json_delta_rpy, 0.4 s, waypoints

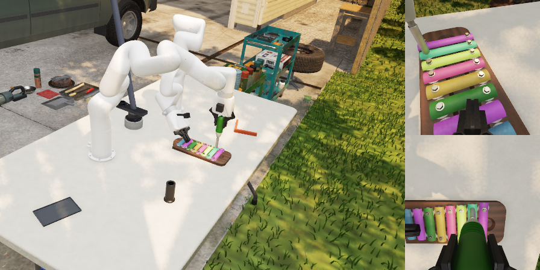R 487 50 175, -1 5 -100, 100 4 -1, 36. L 333 -1 49, 78 -25 -57, -30 -95 0, 0. Camera 1058 -1475 1010, -35 80 -49, 88 46 12

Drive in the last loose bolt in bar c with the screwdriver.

{"right": {"position": {"x": 0.6, "y": -1.8, "z": 17.1}, "rotation": {"roll": 0.6, "pitch": -0.2, "yaw": 0.0}, "grip": 0.29}, "left": {"position": {"x": -0.7, "y": 2.1, "z": -4.8}, "rotation": {"roll": 0.4, "pitch": 0.5, "yaw": 0.0}, "grip": 0.01}}
